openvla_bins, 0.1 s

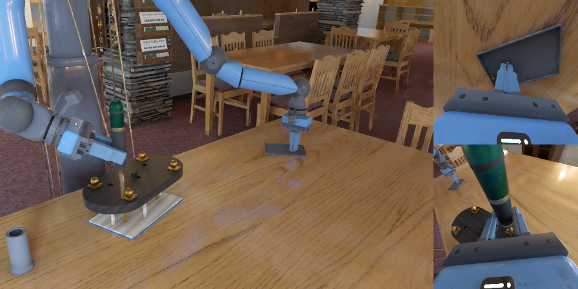R -215 19 869, 87 36 33, 19 38 -91, 30. L 287 10 1462, -3 93 37, -82 -23 52, 2. Base. Camera 573, 3 -92 -38

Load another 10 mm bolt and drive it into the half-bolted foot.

128 129 128 128 128 128 0 128 128 128 128 128 128 0 128 128 128
